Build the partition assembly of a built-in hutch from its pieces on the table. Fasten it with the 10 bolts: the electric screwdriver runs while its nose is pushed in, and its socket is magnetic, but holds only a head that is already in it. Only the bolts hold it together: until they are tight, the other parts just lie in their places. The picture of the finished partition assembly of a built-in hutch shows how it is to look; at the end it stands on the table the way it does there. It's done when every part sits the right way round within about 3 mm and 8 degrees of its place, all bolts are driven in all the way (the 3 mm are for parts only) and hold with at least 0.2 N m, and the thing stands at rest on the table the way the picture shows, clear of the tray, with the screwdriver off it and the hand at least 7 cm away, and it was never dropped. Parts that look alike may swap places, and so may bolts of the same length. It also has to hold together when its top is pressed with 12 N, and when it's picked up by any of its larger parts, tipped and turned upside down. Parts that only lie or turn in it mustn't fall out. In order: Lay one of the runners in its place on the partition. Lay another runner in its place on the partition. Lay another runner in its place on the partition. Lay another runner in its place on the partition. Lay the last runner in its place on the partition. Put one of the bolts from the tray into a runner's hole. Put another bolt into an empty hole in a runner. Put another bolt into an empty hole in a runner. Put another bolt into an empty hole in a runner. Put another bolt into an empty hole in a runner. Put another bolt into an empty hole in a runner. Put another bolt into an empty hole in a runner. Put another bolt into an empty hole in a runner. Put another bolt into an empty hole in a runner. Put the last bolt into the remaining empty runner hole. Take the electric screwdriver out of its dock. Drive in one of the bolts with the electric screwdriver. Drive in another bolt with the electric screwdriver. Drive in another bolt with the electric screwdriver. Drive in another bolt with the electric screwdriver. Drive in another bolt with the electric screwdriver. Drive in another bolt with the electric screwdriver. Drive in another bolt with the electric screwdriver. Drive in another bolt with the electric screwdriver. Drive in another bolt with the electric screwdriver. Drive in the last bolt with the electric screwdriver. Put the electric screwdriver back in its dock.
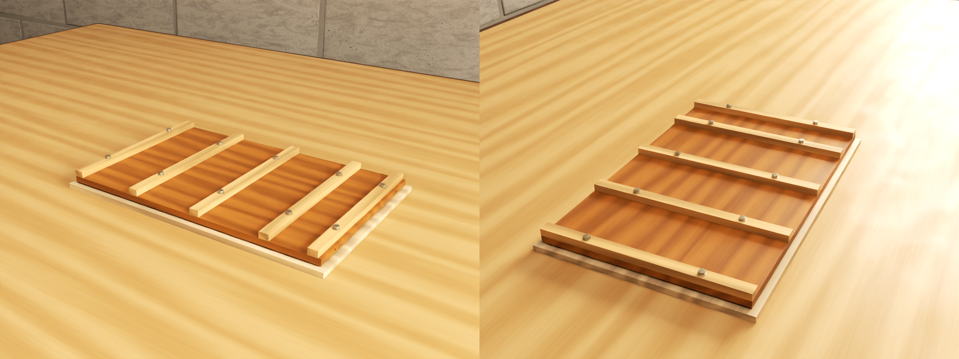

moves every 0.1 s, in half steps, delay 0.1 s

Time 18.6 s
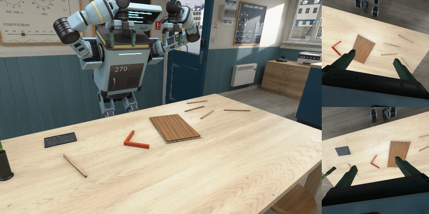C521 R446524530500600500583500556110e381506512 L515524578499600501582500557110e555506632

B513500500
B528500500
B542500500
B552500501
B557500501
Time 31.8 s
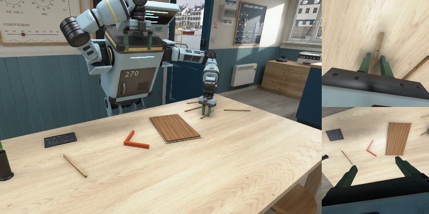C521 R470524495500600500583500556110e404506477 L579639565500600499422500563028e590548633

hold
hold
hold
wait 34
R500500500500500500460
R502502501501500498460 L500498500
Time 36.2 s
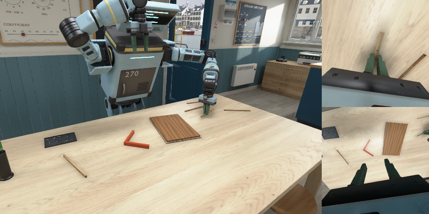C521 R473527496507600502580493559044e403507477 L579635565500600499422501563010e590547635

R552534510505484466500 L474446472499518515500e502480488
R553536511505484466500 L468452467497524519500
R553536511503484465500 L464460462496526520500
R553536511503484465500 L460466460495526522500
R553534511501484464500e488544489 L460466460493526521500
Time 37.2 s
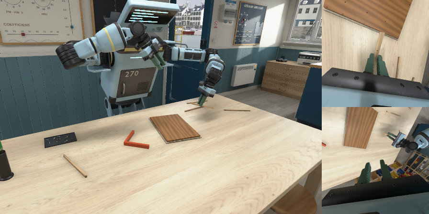C521 R501545502562577515541452578028e399531470 L561611547465593496460488591010e591543623

R548530517497488464500 L464468465487524520500
R545530517497490464500 L464466462486524522500
R544530519495490463500 L462466461484524521500
R546530520493492462500 L463466459484522521500
R545532522493492462500 L464466462484522521500
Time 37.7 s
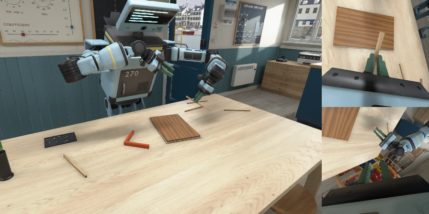C521 R513553506581555520517445582028e400547470 L552603537448585495482494598010e590544614

R543532525493492462500 L464466462481522522500
R541530525492494464500 L468470467483518518500
R539528525492496464500 L474474472485514515500
R539528525492498464500 L481482481490510510500
R540528524492498464500 L490490490494506506500
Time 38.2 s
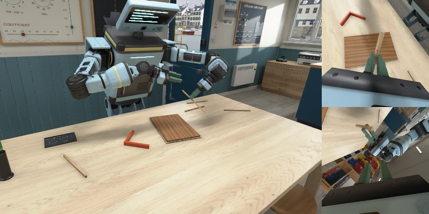C521 R526562514594523524490451587028e404567473 L542593527431572494502510600010e589547606

R545526526492498464500 L496496495
R548524528491500466500e539604567
R548520526495502472500
R544514519497502480500e540560553
R538506514
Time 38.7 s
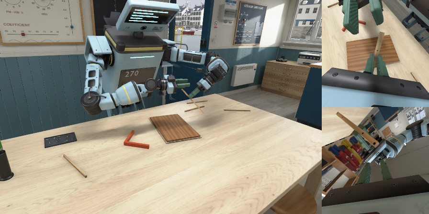C521 R539569521597495524475462589028e413592487 L540592525429570494504512599010e588548605

R529500509499500497500
R518498505
R510500503
R504500500
hold
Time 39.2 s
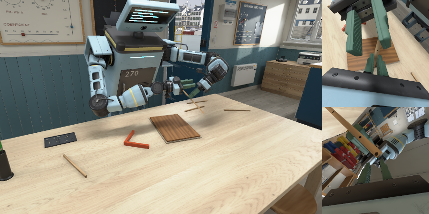C521 R545569524596490524474465590028e420595492 L540592525429570494504512599010e588548605

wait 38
R498500499
R494502499 L504498500
R486502497 L506494501
R473504492 L508490502499498497500
R462506486505500503512 L502496501499496493500
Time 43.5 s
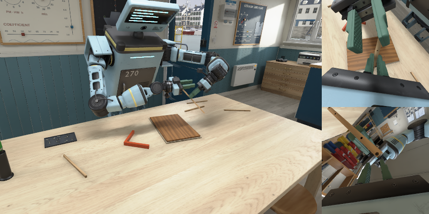C521 R545570523597491524474465590028e419595491 L541592525429570494504512599010e588548605

R452510479513500509500 L489510503500492487500e503484506
R452514472519498515500 L472526505501488480500
R454516466525498518500 L458540507504486475500
R458516464527500521500 L451546507505484473500
R462520466529500522500 L451546507506484472500
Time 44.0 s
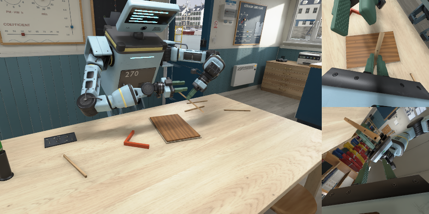C521 R532573516597497524478450584040e405592486 L536596526441580490497511599010e589544606

R464522465529500522500 L452546508506484472500
R462520466529502522500 L452544508506484472500
R462518466529502522500 L451546510508484473500
R463518464529504522500 L451546510508484473500
R464518462529504522500 L451546510511484472500e467488426
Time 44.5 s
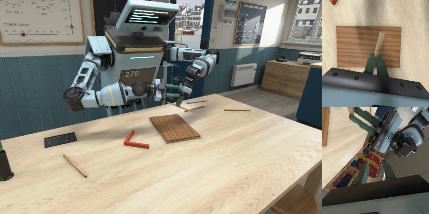C521 R521578507596511524492426567040e393582481 L523609529466593488485507599010e586541596

R463520464529504522500 L451546510511482472500
R461520463529508522500 L451548507510484473500
R462522466529508522500 L452552508512484477500
R462518466527508521500 L460550506510486481500e458572448
R462518466526510523500 L472548505508492486500e472626485
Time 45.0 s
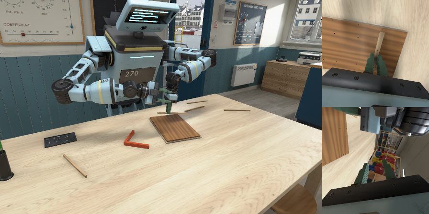C521 R511583497594525523513411543040e382572478 L509622531492600495471502596010e574542574

R462518466528510524500 L486544506505494491500e481622510
R462518466527510521500 L496532503e486572513
R460520465527512521500 L499524502
R460520465526514523500 L500514500
R462518461524514522500 L502506501
